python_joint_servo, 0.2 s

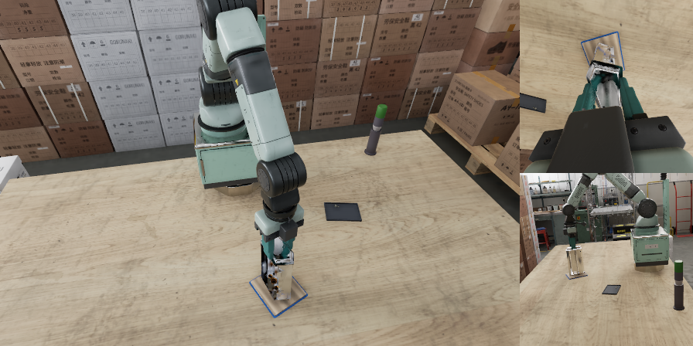R joints -2 37 9 106 -9 37 -2, 469 47 190, 0 0 -100, 33 -94 0, 42. Camera 904 -67 800, -75 13 -65, 18 98 -1
arm.servo_j([-0.037, 0.653, 0.166, 1.850, -0.165, 0.648, -0.033])
arm.gripper.move(0.042)

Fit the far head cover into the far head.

arm.servo_j([-0.039, 0.657, 0.164, 1.851, -0.167, 0.642, -0.033])
arm.gripper.move(0.037)
